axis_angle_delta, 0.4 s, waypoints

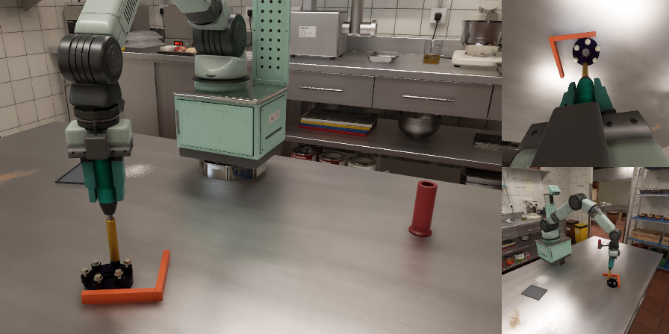R 566 56 167, -2 -3 -100, 56 -83 1, 33. Camera 1084 568 480, -84 -40 -36, -42 91 0

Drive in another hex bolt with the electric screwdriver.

position: -0.8 3.1 0.2; rotation: 0.90 -0.43 0.07 1.8; gripper: 0.0
